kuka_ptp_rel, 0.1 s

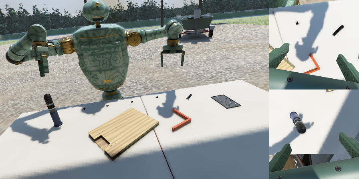R joints 86 67 -50 133 129 -129 -18, 438 -290 324, 42 0 -91, 75 56 35, 110. L joints 2 95 16 119 138 -116 51, 375 430 255, 0 -1 -100, 33 95 -1, 110. Torso joints 283. Base. Camera 1225 80 534, -89 10 -44, 16 98 -9

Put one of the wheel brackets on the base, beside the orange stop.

R: PTP_REL {A1 -0.11, A2 0.02, A3 0.02, A4 0.11, A5 -0.07, A6 0.04, A7 0.04}
L: PTP_REL {A1 -0.21, A2 -4.00, A3 -0.42, A4 -0.47, A5 -2.87, A6 -1.86, A7 -4.37}
L: GRIP(95.0)
